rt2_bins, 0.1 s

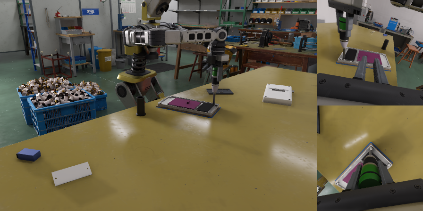R 535 -173 162, 1 -1 -100, 87 -50 1, 37. L 418 -20 155, 0 -98 -17, -100 0 0, 18. Base. Camera 955 -1370 490, -50 79 -36, 85 53 0

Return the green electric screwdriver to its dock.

0 128 128 131 128 128 128 192 128 128 128 128 128 128 214 128 128 128
